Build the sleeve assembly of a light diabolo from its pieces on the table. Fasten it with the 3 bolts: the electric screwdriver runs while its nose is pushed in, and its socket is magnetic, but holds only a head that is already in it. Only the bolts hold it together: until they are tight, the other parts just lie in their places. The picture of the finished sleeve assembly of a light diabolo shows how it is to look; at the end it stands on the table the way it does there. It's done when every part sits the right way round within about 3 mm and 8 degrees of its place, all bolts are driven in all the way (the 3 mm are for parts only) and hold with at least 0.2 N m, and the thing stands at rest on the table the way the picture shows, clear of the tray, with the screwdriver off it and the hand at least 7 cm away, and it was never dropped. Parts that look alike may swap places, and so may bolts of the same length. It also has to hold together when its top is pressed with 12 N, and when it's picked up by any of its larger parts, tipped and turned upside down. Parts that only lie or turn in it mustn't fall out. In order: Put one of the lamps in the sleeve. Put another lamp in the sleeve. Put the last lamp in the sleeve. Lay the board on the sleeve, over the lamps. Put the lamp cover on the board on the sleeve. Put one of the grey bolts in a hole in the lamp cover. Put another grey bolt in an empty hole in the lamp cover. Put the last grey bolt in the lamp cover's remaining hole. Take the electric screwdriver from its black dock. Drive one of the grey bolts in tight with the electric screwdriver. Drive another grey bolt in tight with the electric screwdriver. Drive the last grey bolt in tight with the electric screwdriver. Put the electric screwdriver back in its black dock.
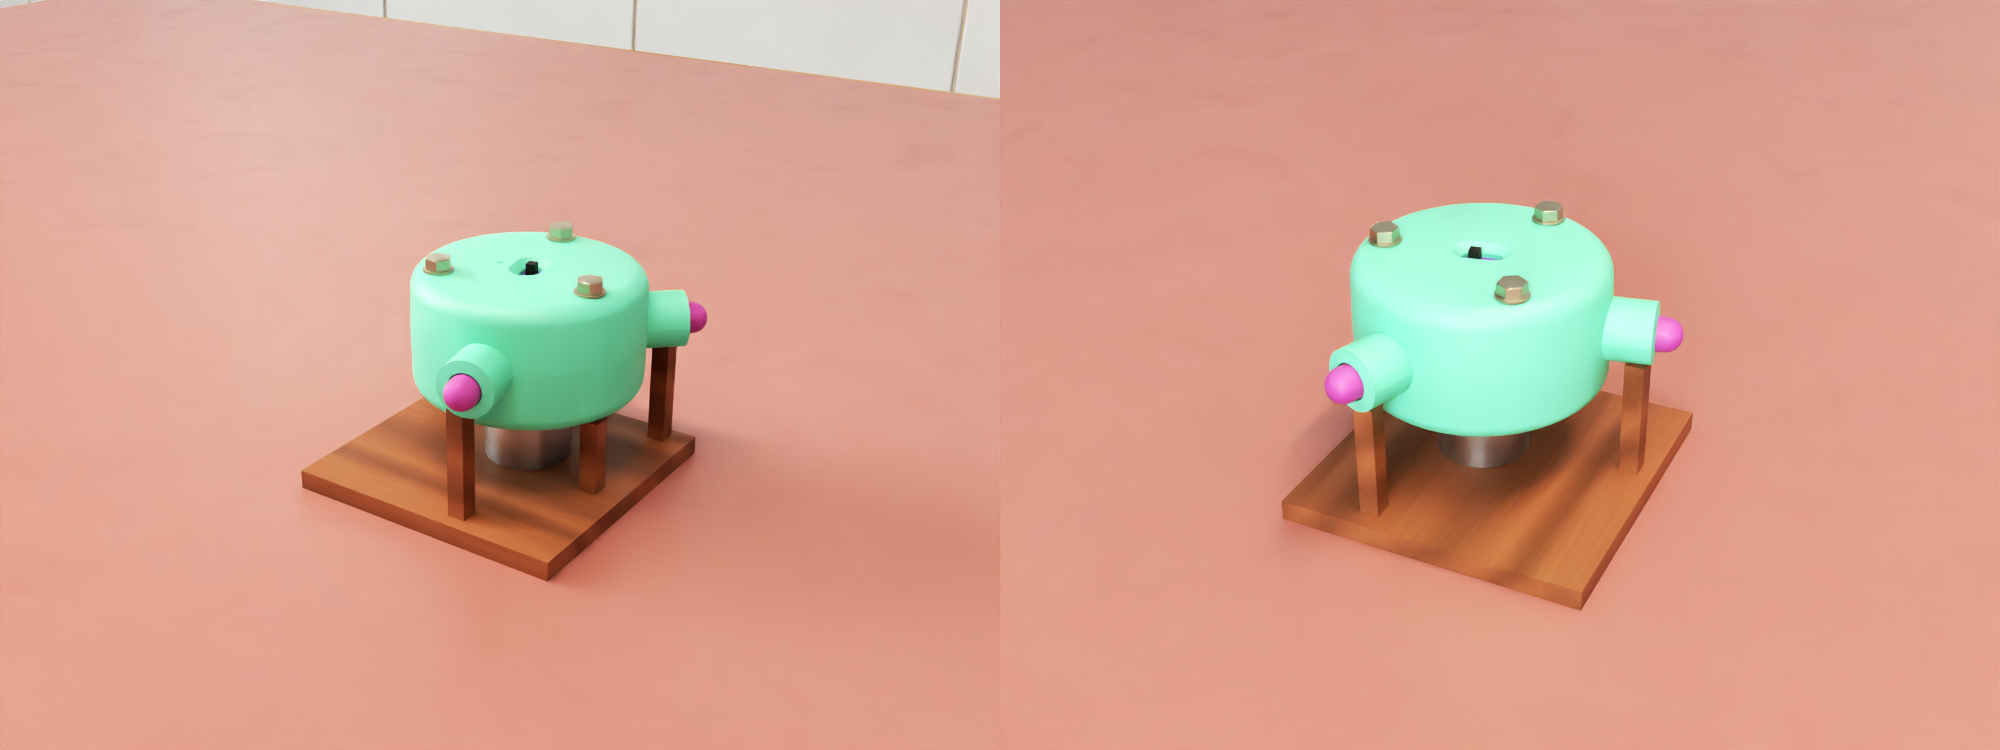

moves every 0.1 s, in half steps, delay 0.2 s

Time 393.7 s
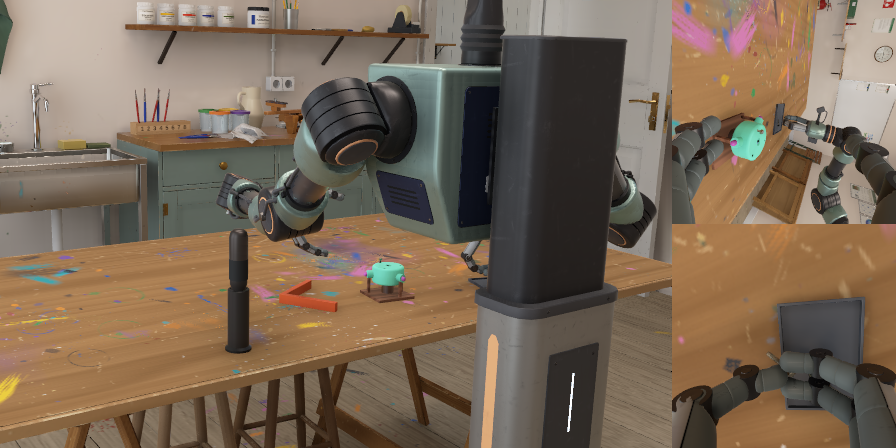C513 R584635729484598507592512538000t500494629i512505630m488504630e642586663 L496605713582535546529406520110t500564646i512437647m488437647e481577614

R459484483527428512500
R459484483531430514500
R461484484534428512500
R461486484534430511500
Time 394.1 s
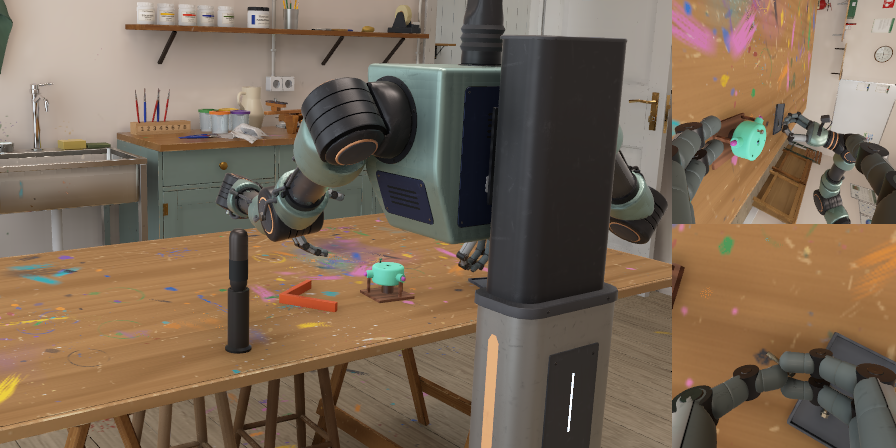C513 R576632726469594513559508581000t500494629i512505630m488504630e646583661 L496605713582535546529406520110t500564646i512437647m488437647e481577614

R461486486539432510500
R461486484541432509500t500501500
R462484482544434508500
R460484481547436506500
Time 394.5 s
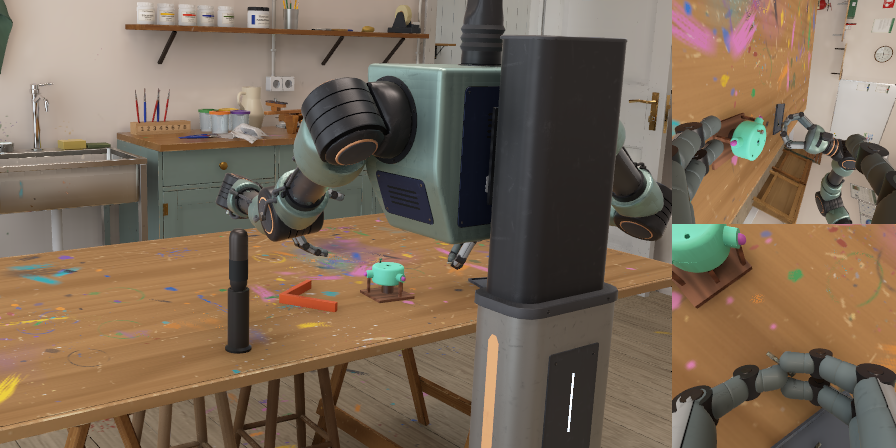C513 R567629724455587518513486598000t500494629i512505630m488504630e650581658 L496605713582535546529406520110t500564646i512437647m488437647e481577614

R460484481549436505500
R460484481552438504500
R461484484554442505500
R463486484556444504500
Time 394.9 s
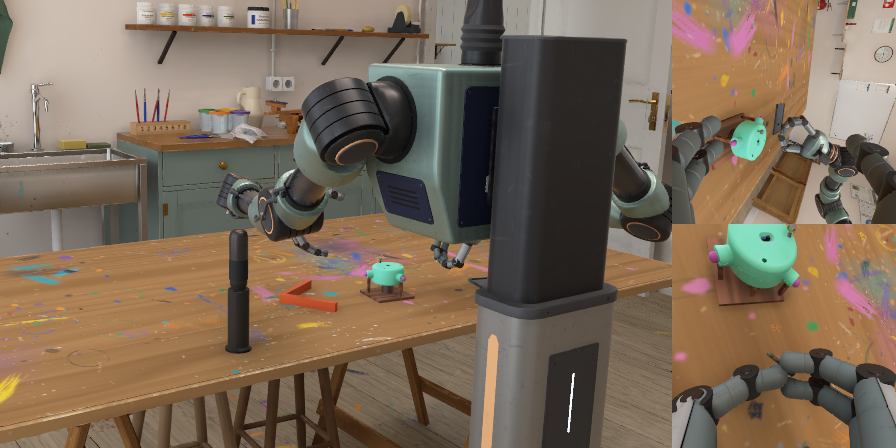C513 R559626721442578522470454584000t500494629i512505630m488505630e652581656 L496605713582535546529406520110t500564646i512437647m488437647e481577614

R464488482559446502500
R462488482561448501500
R458486480561450501500
R458486480562452499500m500499500
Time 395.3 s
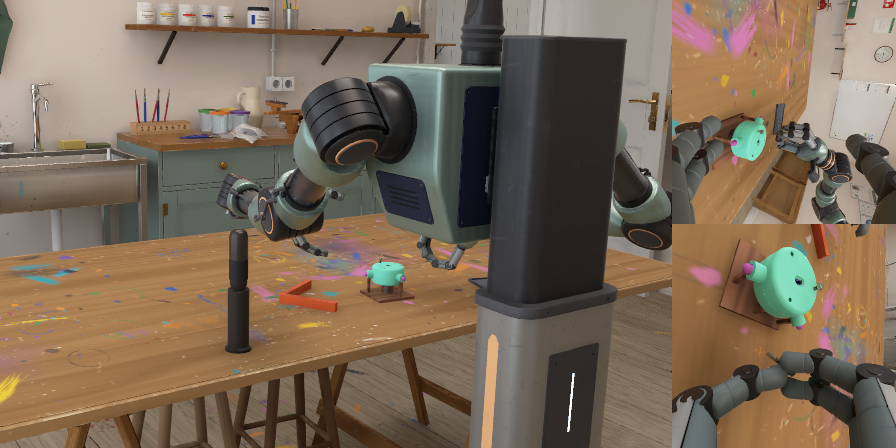C513 R550624718431567527445427542000t500494629i512505630m488505630e652584652 L496605713582535546529406520110t500564646i512437647m488437647e481577614

R457484482566454499500
R461484486568458499500t500502499
R463486484566462499500m500499499
R469494486556470497500
